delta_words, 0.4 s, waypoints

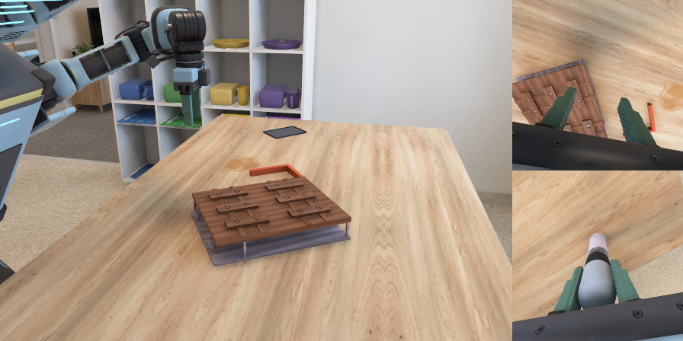R -438 355 427, 1 100 -1, -56 0 -83, 36. L -156 280 1040, 0 100 0, 16 0 99, 60. Base. Camera 1286, 0 38 93, 100 1 0

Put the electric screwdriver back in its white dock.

R left 1 down 8 tipaway 0 close 10 L right 0 B500500500
